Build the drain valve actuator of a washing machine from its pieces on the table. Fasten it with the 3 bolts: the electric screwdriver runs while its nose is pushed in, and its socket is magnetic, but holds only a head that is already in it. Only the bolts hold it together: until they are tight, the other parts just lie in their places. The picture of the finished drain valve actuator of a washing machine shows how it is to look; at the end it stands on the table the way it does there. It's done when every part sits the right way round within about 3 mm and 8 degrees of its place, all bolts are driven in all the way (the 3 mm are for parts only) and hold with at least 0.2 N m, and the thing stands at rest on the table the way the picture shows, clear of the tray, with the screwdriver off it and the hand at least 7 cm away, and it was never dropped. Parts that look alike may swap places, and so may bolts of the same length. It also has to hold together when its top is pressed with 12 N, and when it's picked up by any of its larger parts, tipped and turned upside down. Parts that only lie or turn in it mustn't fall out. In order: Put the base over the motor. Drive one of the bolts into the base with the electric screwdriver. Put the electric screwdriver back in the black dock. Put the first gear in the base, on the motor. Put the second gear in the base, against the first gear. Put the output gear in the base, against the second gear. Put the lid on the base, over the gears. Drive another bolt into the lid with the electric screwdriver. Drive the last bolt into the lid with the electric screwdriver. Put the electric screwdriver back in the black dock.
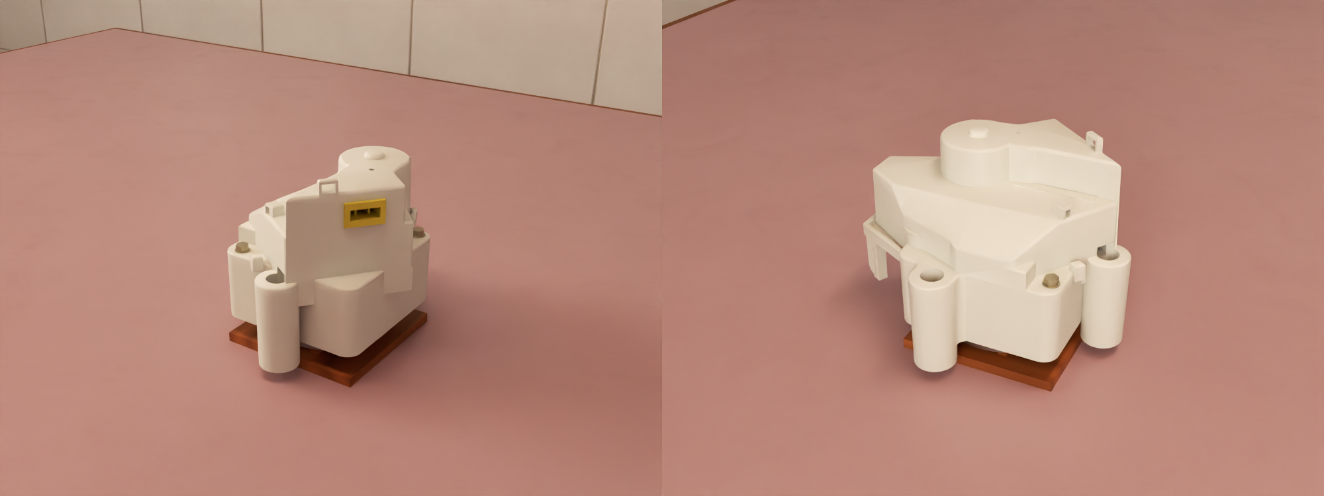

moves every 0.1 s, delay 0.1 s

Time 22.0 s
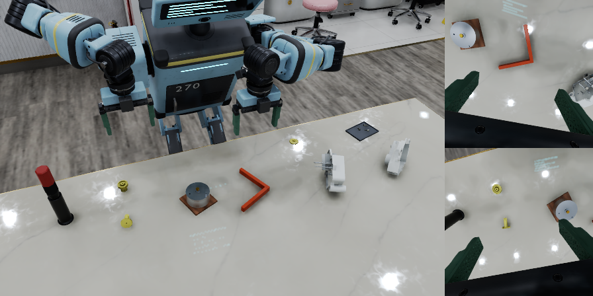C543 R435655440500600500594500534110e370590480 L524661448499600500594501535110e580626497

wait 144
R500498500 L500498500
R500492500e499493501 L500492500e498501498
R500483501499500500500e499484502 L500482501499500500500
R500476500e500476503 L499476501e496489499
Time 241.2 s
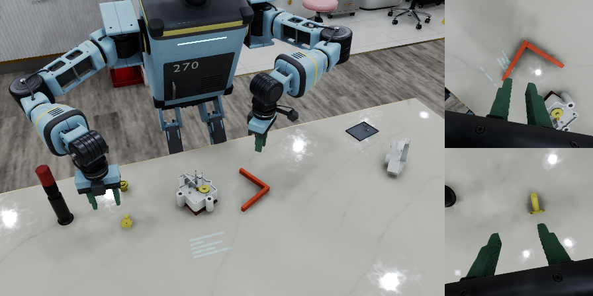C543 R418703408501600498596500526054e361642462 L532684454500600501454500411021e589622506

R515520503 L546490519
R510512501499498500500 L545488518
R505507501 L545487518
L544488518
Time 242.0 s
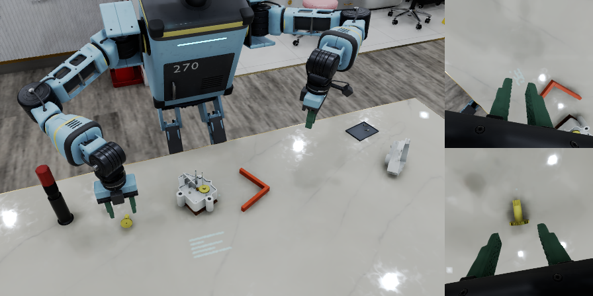C543 R426712409501600497595500531054e366647459 L572673470500600501454500411021e610618538

L546490518
L544488516
L539488514e504497523
L534490512
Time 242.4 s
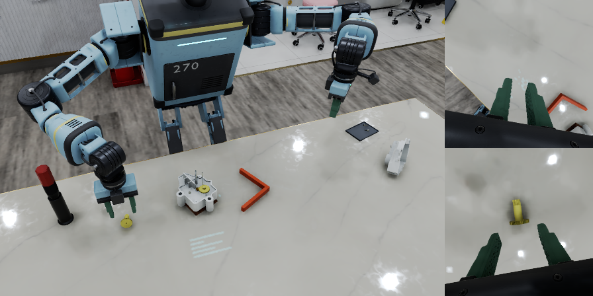C543 R426712409501600496595500531054e366647459 L592668478500600501454500411021e615619552

L525494509
R500503501501500500500 L517499507
L509497503
R500499500
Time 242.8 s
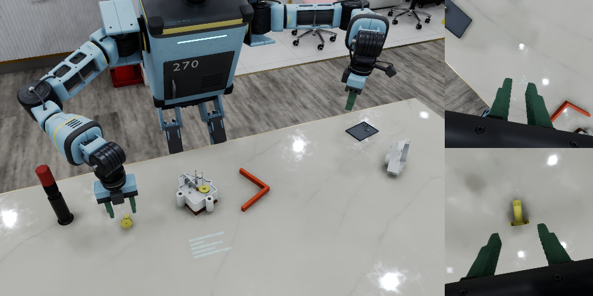C543 R426712409501600497595500531054e366646459 L604665483500600501454500411021e615619558

hold
hold
hold
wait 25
R500504500500502500500
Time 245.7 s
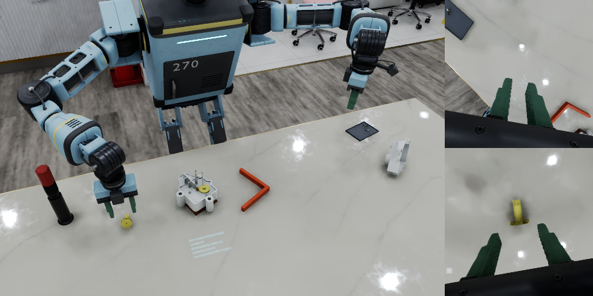C543 R426712409501600497595500531054e366646459 L604665483500600501454501411021e615619559

R501510500500503500500
R501518499500504500500
R501523499500505500500
R500523499500504500500
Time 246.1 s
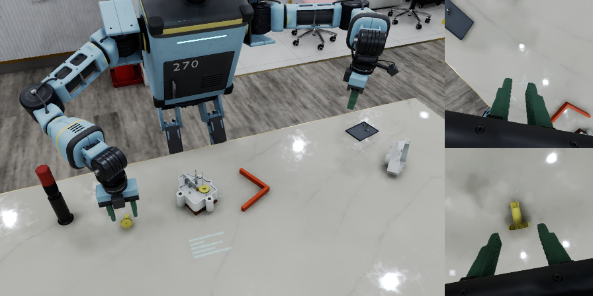C543 R426718409501600497597500526054e367648459 L604665483500600501454501411021e615619559

R501520499
R500513500
R500507501
R499503500
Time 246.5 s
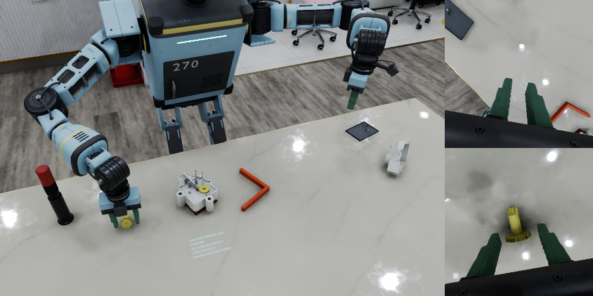C543 R426725409501600497597500524054e369651459 L604665483500600501454501411021e615619559

hold
hold
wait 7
R500500500500501500471
hold
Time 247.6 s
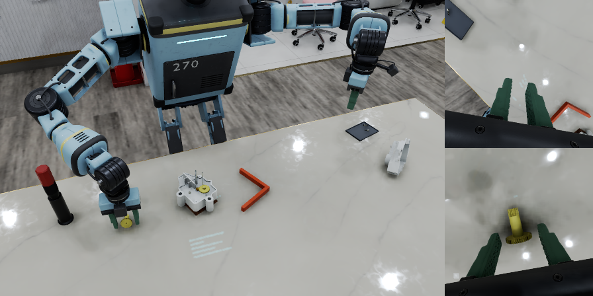C543 R426725409501600497597500524054e369652459 L604665483500600501454501411021e615619559

hold
hold
hold
hold
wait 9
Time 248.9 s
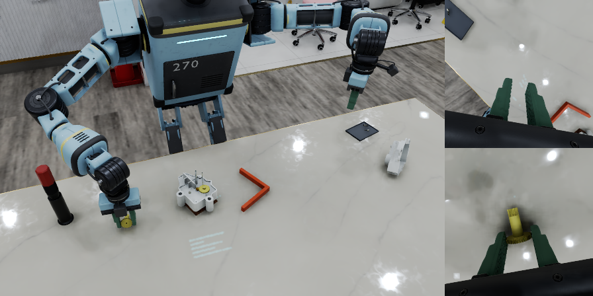C543 R426725409501600497597500523035e369652459 L604665483500600501454501411021e615619559

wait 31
L500500500500500500504
R500497500 L496499498499499500500
R500493500 L490498496498498501500
R502487500500500499500 L481498491496497503500
R504482502500501498500 L473498486494496505500
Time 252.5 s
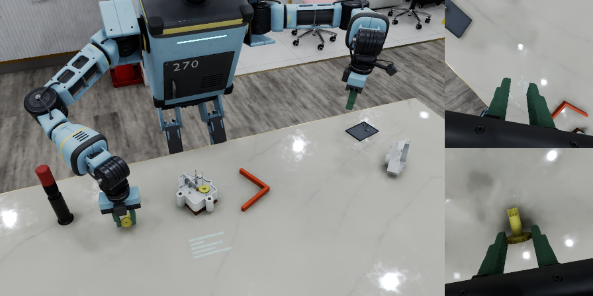C543 R426724409501600497597500523035e369651459 L602664482499600499456499410025e615619558

R512478504501504495500 L465497483492495506500
R521476505502507491500 L458497481491494507500e498497491
R532476506503511487500 L454498479491493508500
R542479507505514483500 L452499479490493508500
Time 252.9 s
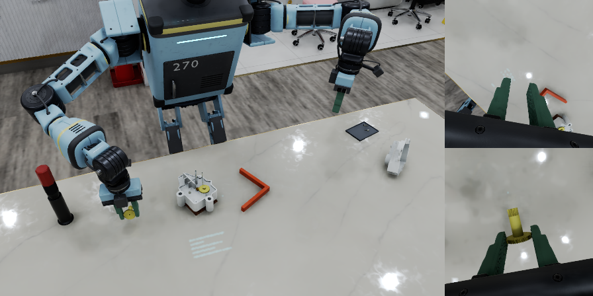C543 R431715410508600498598492517035e367649460 L588663475492599488463485408025e615618555

R547483511507515480500 L451500478491493509500
R549480511507516479500e501506497 L451495477490493509500e496498482
R549480511508516479500 L451495478490493509500
R548480511510515480500 L452494481491494510500
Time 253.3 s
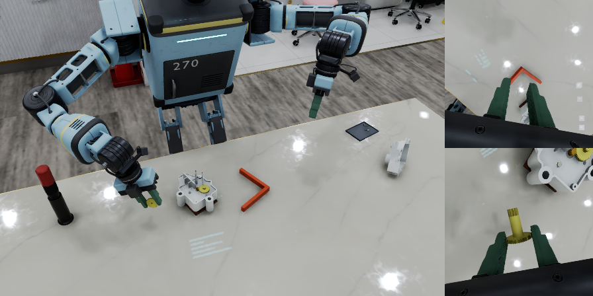C543 R451706415536593501593465493035e369650459 L566662465482594472476468408025e613618548

R550477510511515479500 L453492480491494510500
R549481512512514480500 L455496479492494510500
R548480511513513480500 L454495477491494510500e490500476
R548479511514512480500 L454495477491494510500
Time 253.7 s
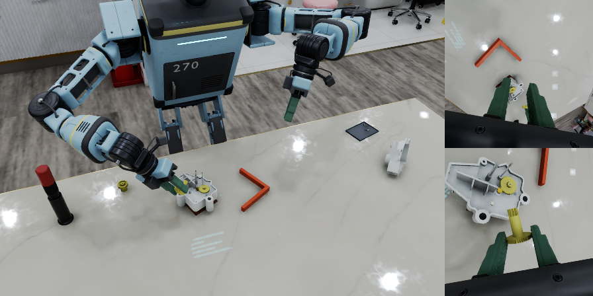C543 R472697420562578505574443466035e373655458 L546660456472587459490454412025e611619538

R547478511515511480500 L459495480492495509500
R546479513516510480500 L465498484494496508500
R545477511516508480500e518518498 L474497488495497506500e492501484
R545478511517507481500 L482498492497498504500
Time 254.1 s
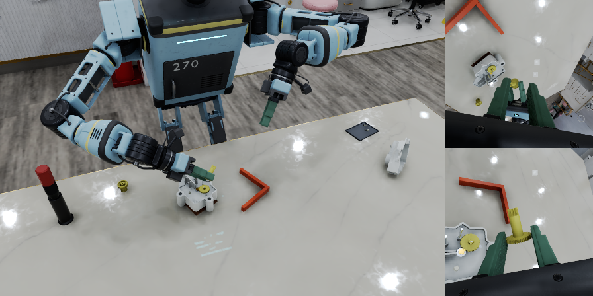C543 R493687425583555508548436440035e380662458 L528657447465577447504444417025e605620527

R541481509516506483500 L491498496498499502500
R535482508514505485500
R525488506511504488500
R516492504507502492500
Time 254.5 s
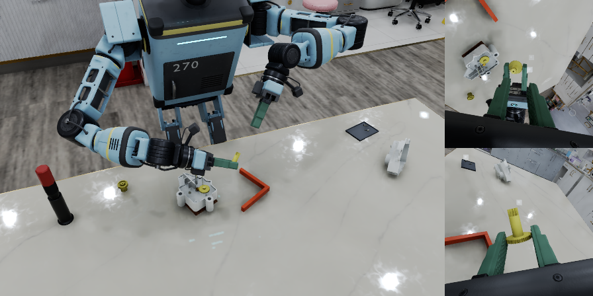C543 R511679429595529510526443422035e390670458 L523657444463574444508442419025e604620524

R508496501503501496500
R503499501501500499500
hold
R500500500
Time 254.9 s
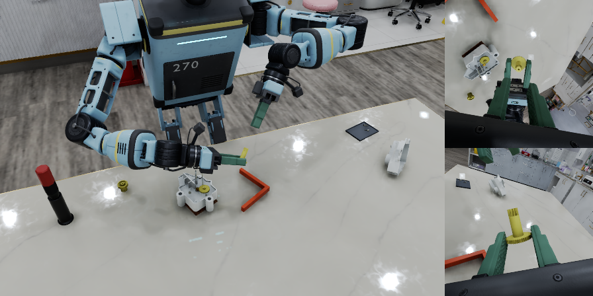C543 R515677430597521510520447418035e393673459 L523657444463574444508442419025e604620524

hold
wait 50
L499502498501499501500
L497506496502498502500
L495512492502496503500
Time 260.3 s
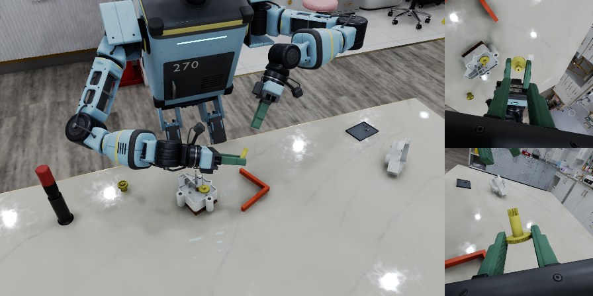C543 R515677430597521510520447418035e393673459 L523657444463574444509443419025e603620524

L492518488502494503500
L490521485503495503500
L489522484502497502500
L490520485501498501500e489508486
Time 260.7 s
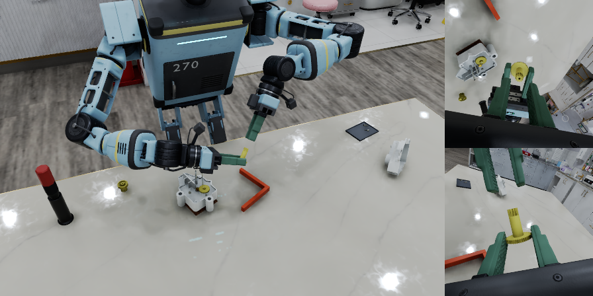C543 R515677430597521510520447418035e393673459 L519665438463574444517446417025e600624518

L492516488
L495510492
L498507496
L499503498
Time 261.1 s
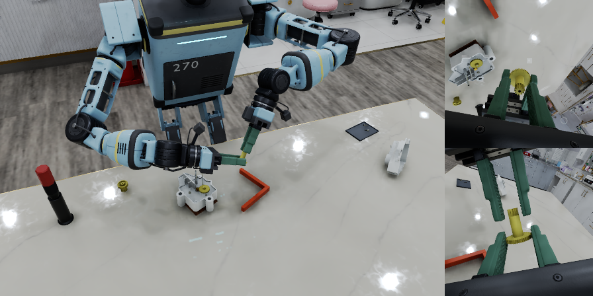C543 R515677430597521510520447418035e393673459 L516672434464575444518447417025e596628514

hold
hold
L500500500500500500481
hold
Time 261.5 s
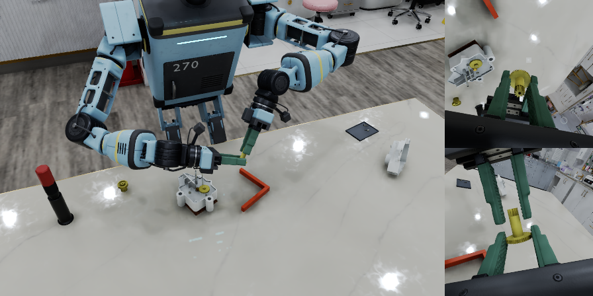C543 R515677430597521510520447418035e393673459 L516672433464575444518447417025e596628513

hold
hold
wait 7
R500500500500501500519
hold
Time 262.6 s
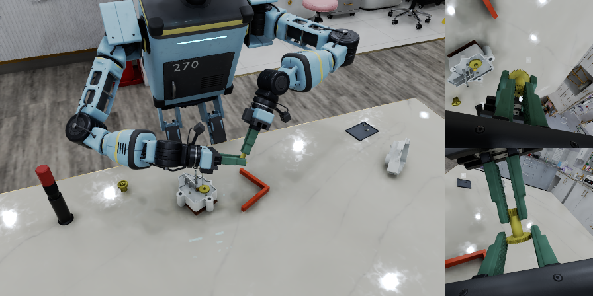C543 R515677430597522510520447418035e393673459 L516672433464574444518447417013e596628513

R500500501500500500500
hold
hold
R498500500
R496500499
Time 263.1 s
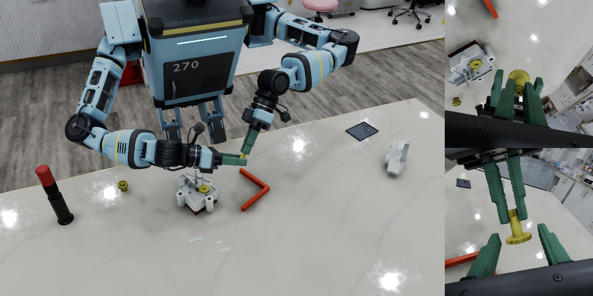C543 R515677431597522510520447418054e393673459 L516672433464575444518447417013e596628513

R490498499
R485497499
R481496499
R480495499
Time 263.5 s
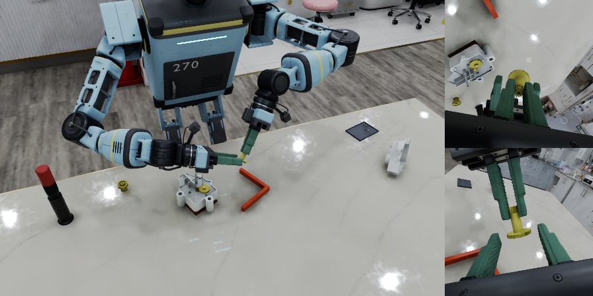C543 R511676430597522510520447418054e390673460 L516672433463575444518447417013e596628513

R483496499
R488497499
R494499499
hold
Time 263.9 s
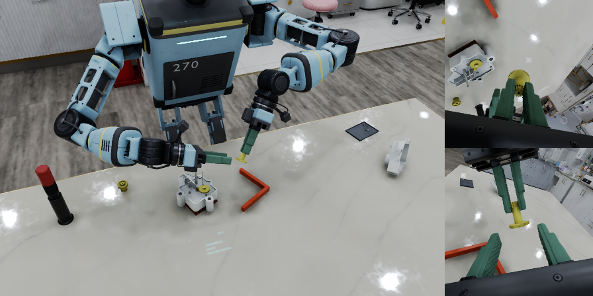C543 R504674430597522510520447418054e384672461 L516672433463575444518447417013e596628513

hold
hold
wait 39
R498500500
R495499500 L497501501500502497500
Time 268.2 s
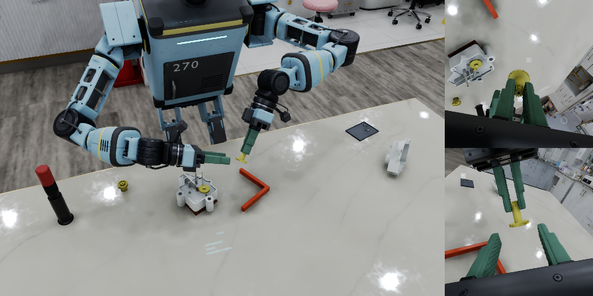C543 R503674429597522510520447418054e383672462 L516672433464575444518447417013e596628513

R488497499 L494503502501505494500
R479496498500500502500 L490505502502508491500
R471495496499500506500 L486507502503512488500
R463495494499500511500e472473500 L482508503504515485500
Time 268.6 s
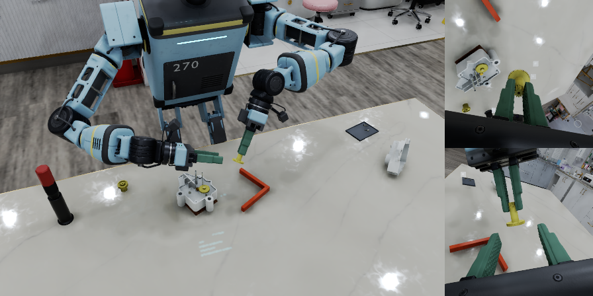C543 R497673429597524510521447418054e379670463 L513674434467579449505447415013e593627510

R456496492499500516500 L481509505505517484500
R450497491498500521500 L480510505505519484500e472487479
R448497491498499524500 L480510505505519485500
R447495490498499526500 L480510505506519485500
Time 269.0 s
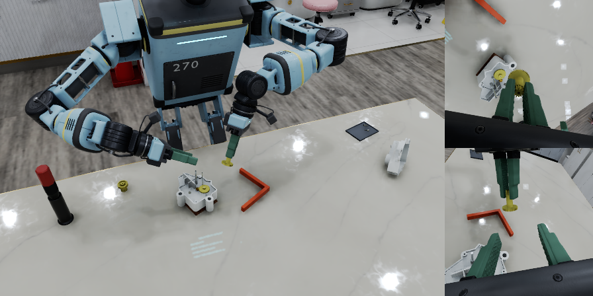C543 R477671425587549508534452419054e367657463 L504678436475590463470457415013e583622501

R447496490498500527500 L481511505507520486500
R447496489497500527500 L480509504507521487500
R446497490497500527500 L479509504508521488500
R445496490498500527500 L479509504508521489500
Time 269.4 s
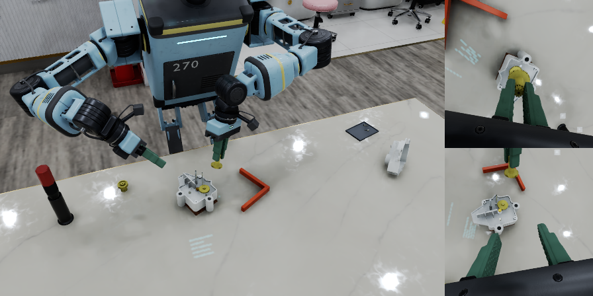C543 R454669420561579506551466421054e360644463 L495683438485597480438475426013e569620493

R445495490498500527500 L480510504508520490500
R445495491498500528500 L482511504509520491500
R448495491498500526500 L484511504508518493500
R454494491498499523500 L487511503506514495500
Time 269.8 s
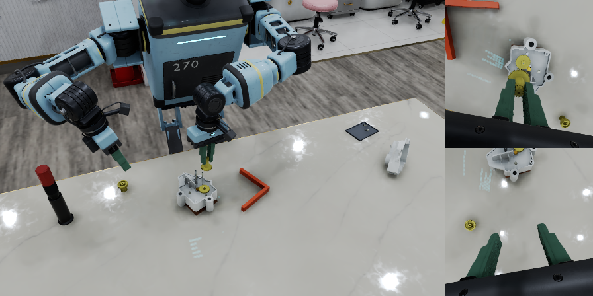C543 R429667416526597502560486422054e359636463 L487687439496600496416494447013e553621487

R463495493498499519500e500490498 L492511502504509496500
R475496495499500513500 L496509501503505498500
R485497497500500508500 L499506501
R494498498 L500501500500501500500
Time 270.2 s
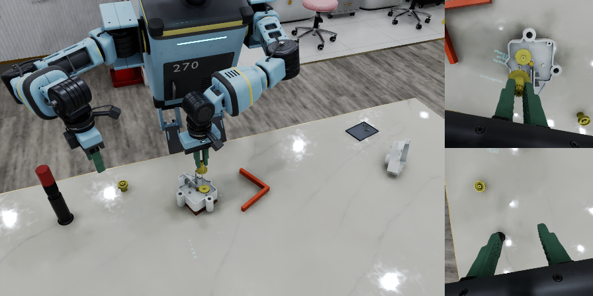C543 R415664413502600500562499422054e359632463 L483691440500600502409501458013e545625485

R499501499 L500501500
R501501500500500501500
hold
hold
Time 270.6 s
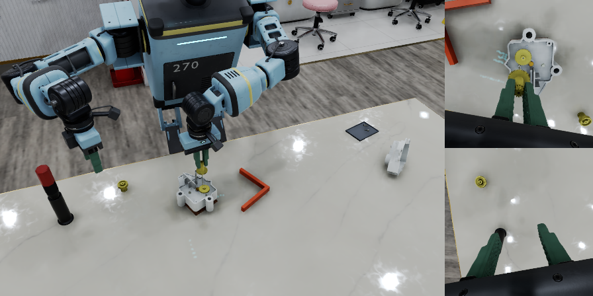C543 R414664413500600500562500422054e359632462 L483692440500600502409501458013e545625485

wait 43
L501501500499500500500
L501502500
L501504500
L501505500
